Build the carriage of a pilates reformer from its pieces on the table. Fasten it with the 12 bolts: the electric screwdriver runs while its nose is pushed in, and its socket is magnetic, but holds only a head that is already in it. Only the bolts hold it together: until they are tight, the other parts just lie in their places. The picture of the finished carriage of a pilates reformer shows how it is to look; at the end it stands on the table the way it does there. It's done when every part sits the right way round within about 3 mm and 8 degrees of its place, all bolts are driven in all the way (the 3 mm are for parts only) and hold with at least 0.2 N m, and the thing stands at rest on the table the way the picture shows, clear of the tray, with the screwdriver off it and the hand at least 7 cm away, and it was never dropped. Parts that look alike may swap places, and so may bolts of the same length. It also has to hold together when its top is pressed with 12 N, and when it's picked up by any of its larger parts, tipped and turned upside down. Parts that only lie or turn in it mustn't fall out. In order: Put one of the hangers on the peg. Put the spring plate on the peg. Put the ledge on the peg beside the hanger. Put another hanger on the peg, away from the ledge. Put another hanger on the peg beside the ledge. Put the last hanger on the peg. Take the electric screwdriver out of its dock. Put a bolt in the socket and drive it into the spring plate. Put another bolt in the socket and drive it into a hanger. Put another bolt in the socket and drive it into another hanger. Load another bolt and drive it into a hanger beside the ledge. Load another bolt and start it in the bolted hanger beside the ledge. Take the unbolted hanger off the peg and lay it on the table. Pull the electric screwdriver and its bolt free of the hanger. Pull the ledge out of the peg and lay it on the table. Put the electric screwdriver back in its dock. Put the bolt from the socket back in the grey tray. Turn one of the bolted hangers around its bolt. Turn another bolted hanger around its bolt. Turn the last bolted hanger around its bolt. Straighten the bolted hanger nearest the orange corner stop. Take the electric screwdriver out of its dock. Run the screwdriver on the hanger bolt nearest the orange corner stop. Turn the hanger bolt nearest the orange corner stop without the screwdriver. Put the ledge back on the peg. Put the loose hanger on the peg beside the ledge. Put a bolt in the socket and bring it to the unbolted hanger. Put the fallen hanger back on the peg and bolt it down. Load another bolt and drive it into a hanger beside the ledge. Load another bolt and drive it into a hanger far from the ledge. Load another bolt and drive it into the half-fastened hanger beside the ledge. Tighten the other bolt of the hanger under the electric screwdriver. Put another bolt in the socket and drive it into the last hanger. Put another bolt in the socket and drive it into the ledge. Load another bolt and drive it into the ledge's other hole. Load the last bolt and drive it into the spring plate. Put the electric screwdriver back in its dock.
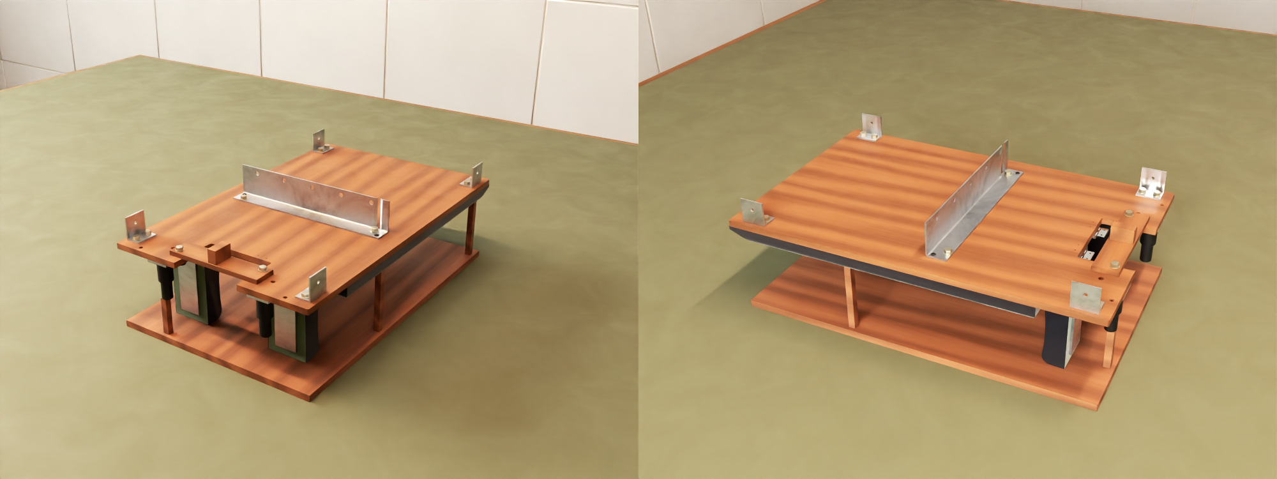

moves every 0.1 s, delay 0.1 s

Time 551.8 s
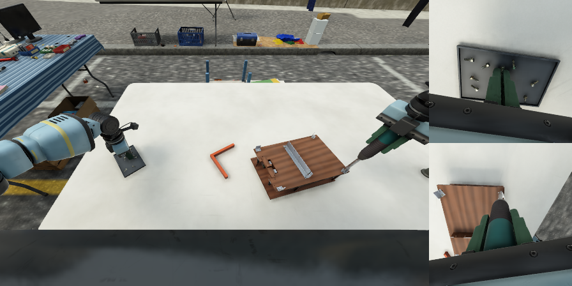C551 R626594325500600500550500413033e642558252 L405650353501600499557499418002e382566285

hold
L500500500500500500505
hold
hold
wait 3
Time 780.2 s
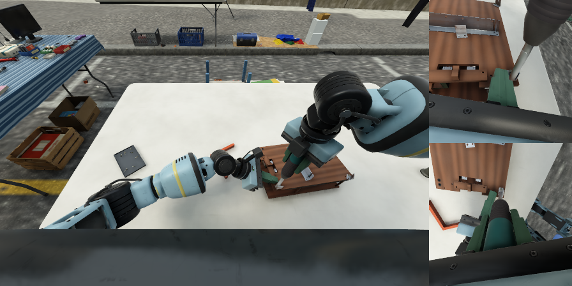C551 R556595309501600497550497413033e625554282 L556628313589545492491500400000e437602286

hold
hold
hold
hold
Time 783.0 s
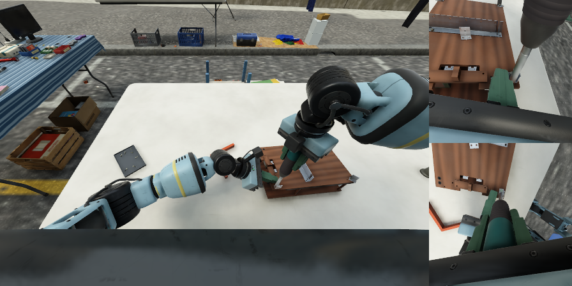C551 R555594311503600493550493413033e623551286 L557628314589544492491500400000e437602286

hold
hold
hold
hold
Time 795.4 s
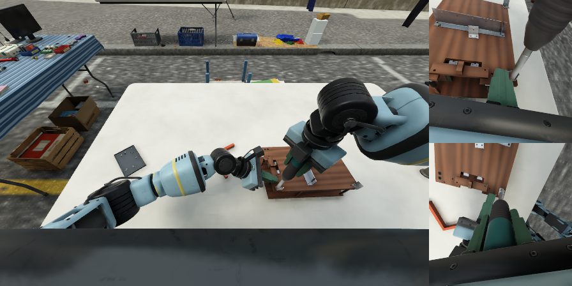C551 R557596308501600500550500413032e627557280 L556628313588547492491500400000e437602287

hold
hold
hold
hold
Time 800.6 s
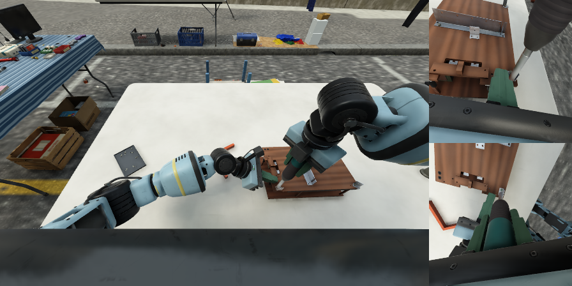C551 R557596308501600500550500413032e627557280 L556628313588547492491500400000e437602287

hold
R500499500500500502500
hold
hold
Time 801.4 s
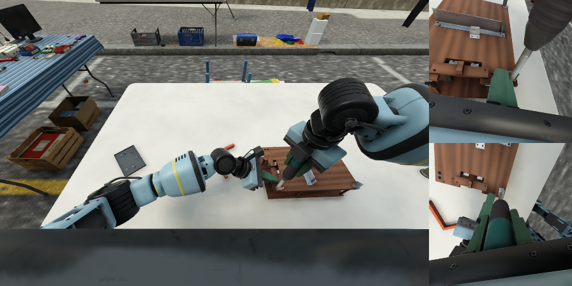C551 R557596308500600500550500413032e627557280 L556628313588547492491500400000e437602287

hold
hold
hold
hold
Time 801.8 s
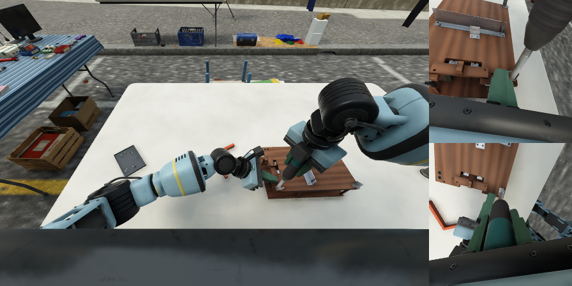C551 R557596308500600500550500413032e627557280 L556628313588547492491500400000e437602287

hold
hold
R499500500
R499504500
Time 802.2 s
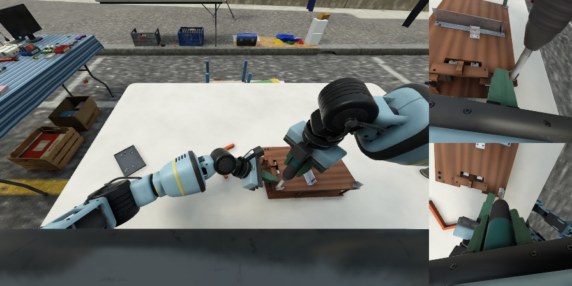C551 R557596308500600500550500413032e627557280 L556628313588547492491500400000e437602287

R500509500
hold
R500504500
R499500500
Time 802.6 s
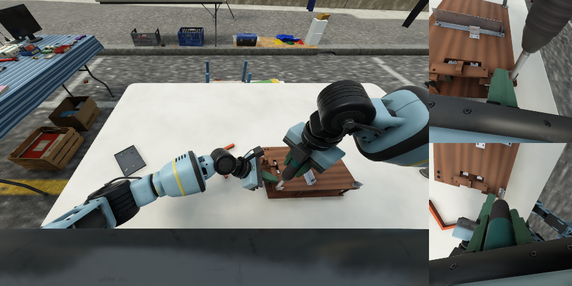C551 R557597308500600500550500414033e627557280 L556628313588547492491500400000e437602287

R500496500
R500497500
R500499500
hold
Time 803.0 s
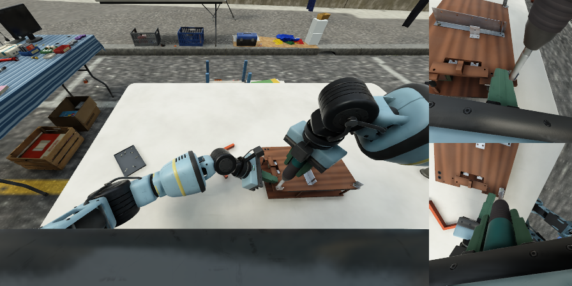C551 R557596308500600500550500413033e627557280 L556628313588547492491500400000e437602287

hold
hold
R499499500
hold
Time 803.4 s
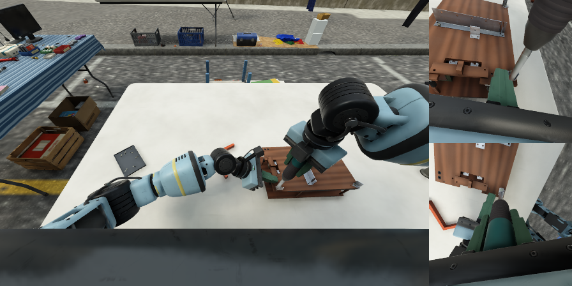C551 R557596308500600500550500413033e627557280 L556628313588547492491500400000e437602287

hold
hold
hold
R499503500
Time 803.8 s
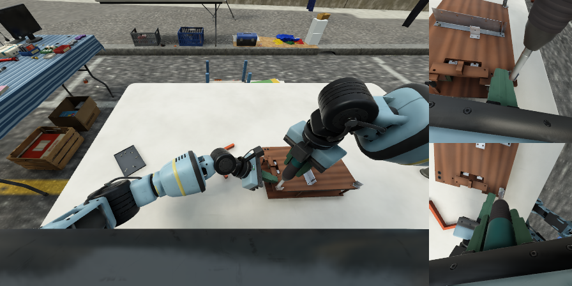C551 R557596308500600500550500413032e627557280 L556628313588547492491500400000e437602287

R499508500
R499508500
hold
R499500500
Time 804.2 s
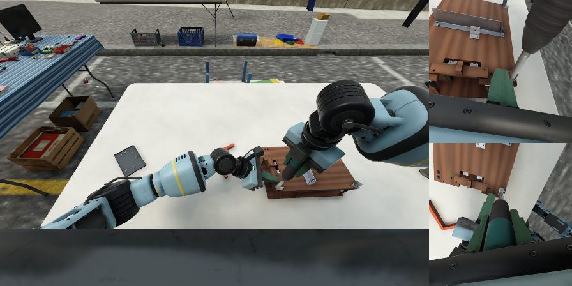C551 R557597308500600500550500413033e627558280 L556628313588547492491500400000e437602287

R500496500
R500496500
hold
hold
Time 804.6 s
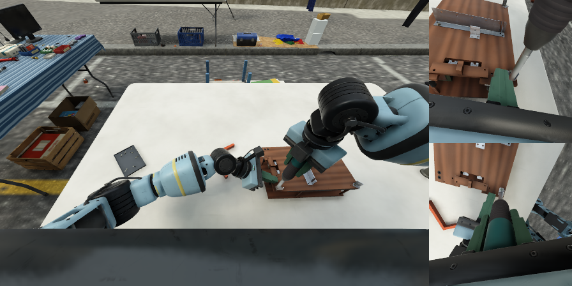C551 R557596308500600500550500413033e627557280 L556628313588547492491500400000e437602287

hold
hold
hold
hold
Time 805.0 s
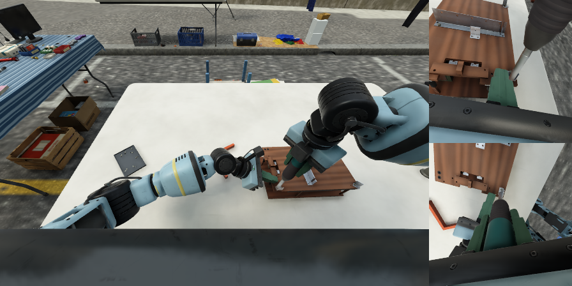C551 R557596308500600500550500413033e627557280 L556628313588547492491500400000e437602287

hold
hold
hold
R499503500
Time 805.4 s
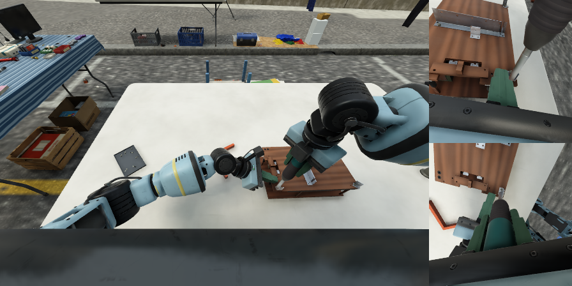C551 R557596308500600500550500413033e627557280 L556628313588547492491500400000e437602287

R499508500
R500508500
hold
R499501500
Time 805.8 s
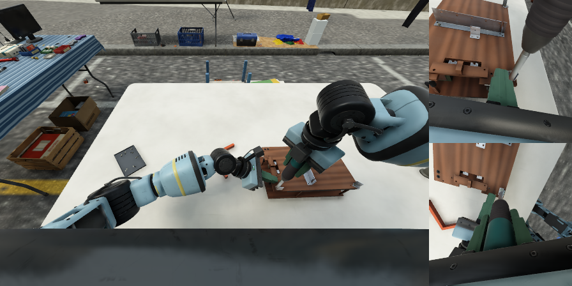C551 R557597308500600500551500414033e627558280 L556628313588547492491500400000e437602287

R499496500
R499496500
hold
hold
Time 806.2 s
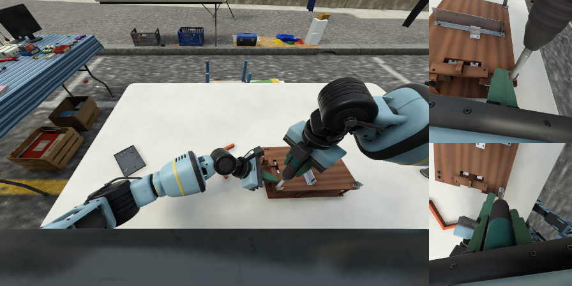C551 R557596308500600500550500413032e627557280 L556628313588547492491500400000e437602287

hold
hold
hold
hold
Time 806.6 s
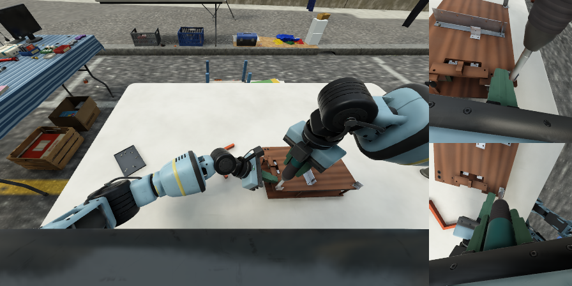C551 R557596308500600500550500413032e627557280 L556628313588547492491500400000e437602287

hold
hold
hold
R500502500
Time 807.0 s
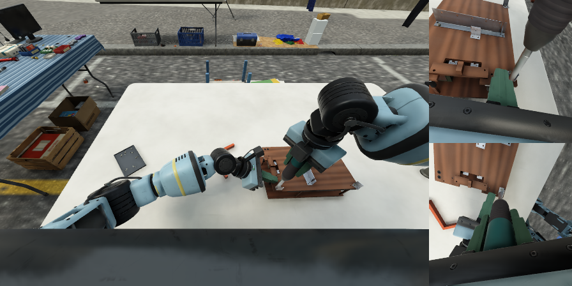C551 R557596308500600500550500413032e627557280 L556628313588547492491500400000e437602287

R500507500
R500509500
hold
R500502500
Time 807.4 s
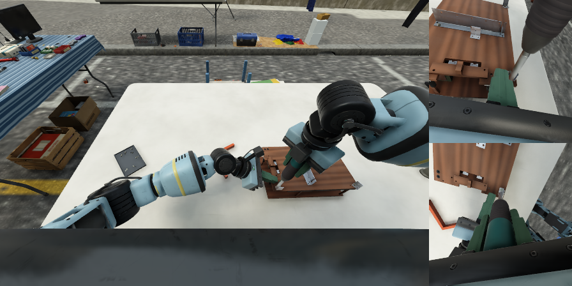C551 R557597308500600500551500414032e627558280 L556628313588547492491500400000e437602287

R500497500
R500495500
hold
hold
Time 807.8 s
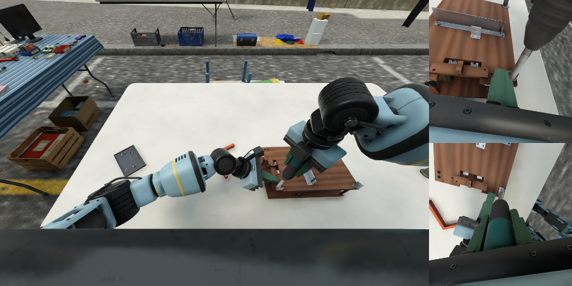C551 R557596308500600500550500413032e627557280 L556628313588547492491500400000e437602287

hold
hold
hold
hold
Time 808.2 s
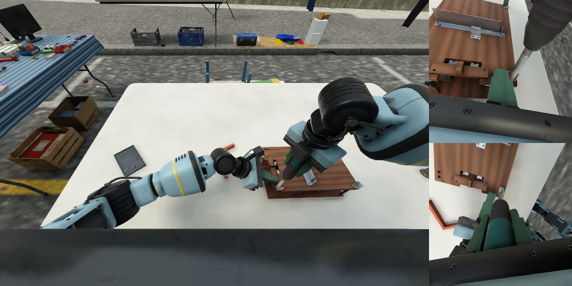C551 R557596308500600500550500413032e627557280 L556627313588547492491500400000e437602287

hold
hold
hold
R499501500
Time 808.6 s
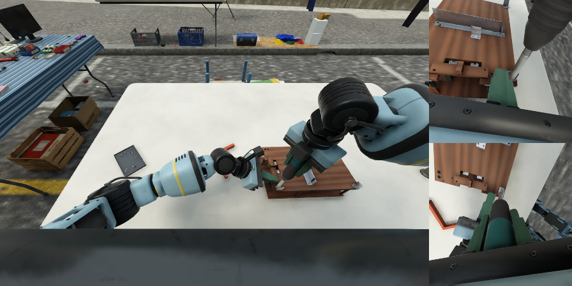C551 R557596308500600500550500413032e627557280 L556628313588547492491500400000e437602287

R499507500
R499509500
hold
R499502500
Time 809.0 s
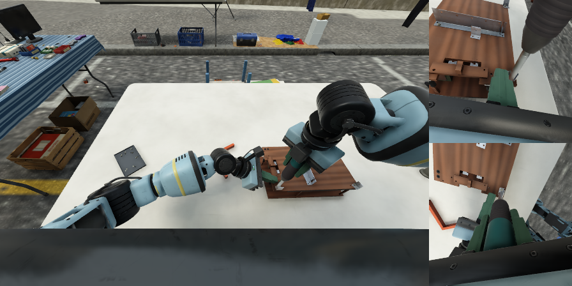C551 R557597308500600500550500413032e627558280 L556628313588547492491500400000e437602287

R499498500
R499496500
R499498500
hold
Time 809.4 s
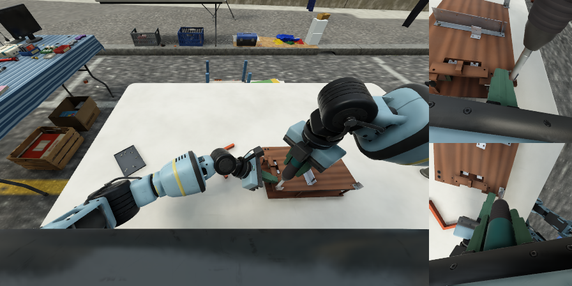C551 R557596308500600500550500413032e627558280 L556628313588547492491500400000e437602287

hold
hold
hold
hold
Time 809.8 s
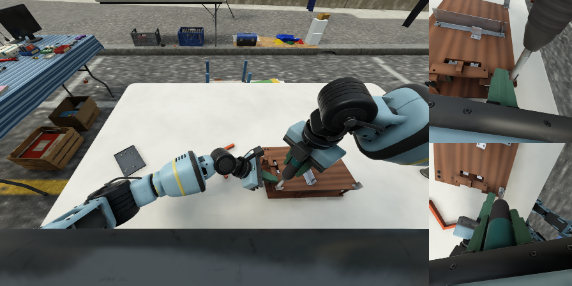C551 R557596308500600500550500413032e627558280 L556628313588547492491500400000e437602287

hold
hold
hold
R500500500
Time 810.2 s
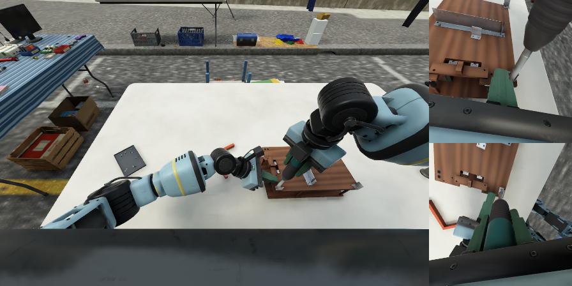C551 R557596308500600500550500413032e627558280 L556628313588547492491500400000e437602287

R500505500
R500508500
hold
R500503500
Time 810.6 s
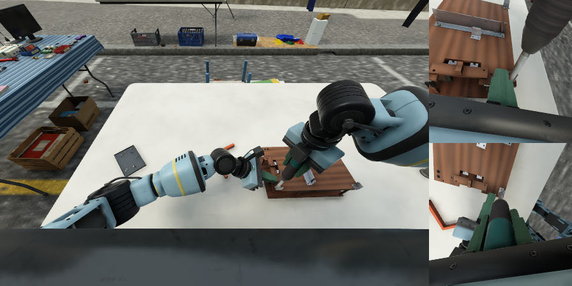C551 R557597308499600500551500414032e627558280 L556628313588547492491500400000e437602287

R499498500
R499494499
hold
hold
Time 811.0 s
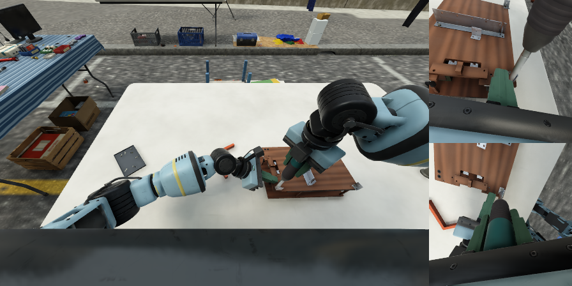C551 R557596308500600500550500413033e627558280 L556628313588547492491500400000e437602287

hold
hold
hold
hold
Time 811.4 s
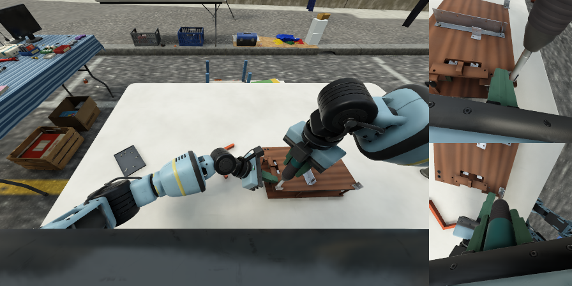C551 R557596308500600500550500413033e627558280 L556628313588547492491500400000e437602287

hold
hold
hold
R500500500
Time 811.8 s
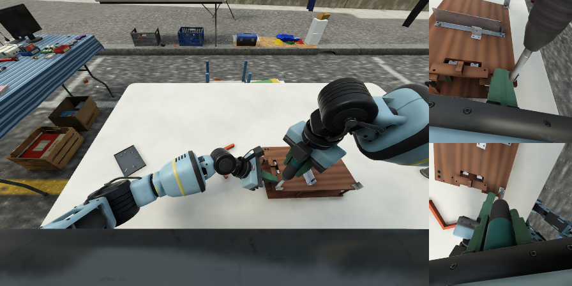C551 R557596308500600500550500413033e627558280 L556628313588547492491500400000e437602287

R500505500e501499500
R500509501
hold
R500502500
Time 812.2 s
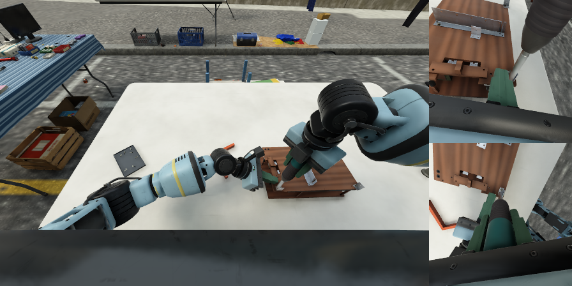C551 R559596301500600500551500414033e629556273 L558626306588547492491500400000e439601281

R500498500
R500495500
R500496500
hold
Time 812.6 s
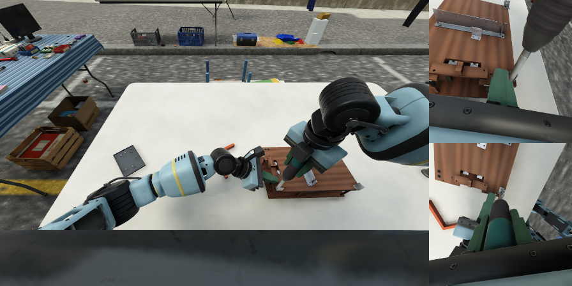C551 R559595301500600500550500413033e629556273 L558626306588547492491500400000e439601280

hold
hold
hold
hold
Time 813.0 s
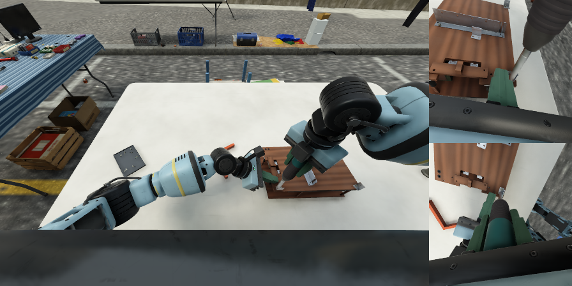C551 R559595301500600500550500413033e629556273 L558626306588547492491500400000e439601280

hold
hold
hold
R500500500
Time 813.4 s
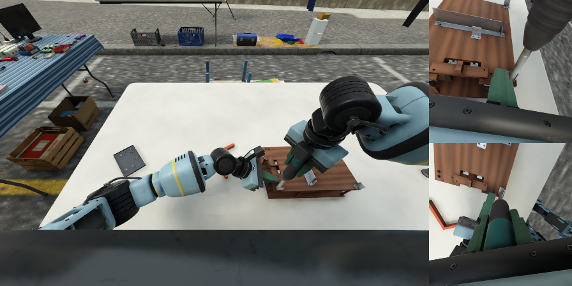C551 R559594301500600500550500413033e629556273 L558626306588547492491500400000e439601280

R500505500
R500509500
R500508500
R500503500
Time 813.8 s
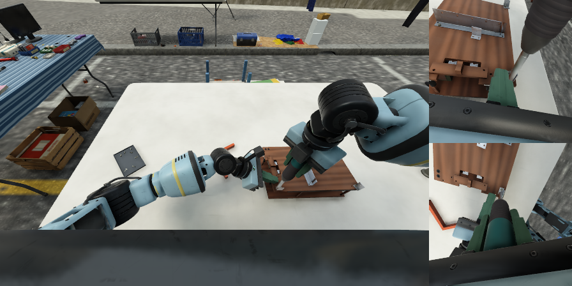C551 R557596308499600500551500414033e627557280 L556627313588547492491500400000e437602287

R500498500
R500494500
hold
hold
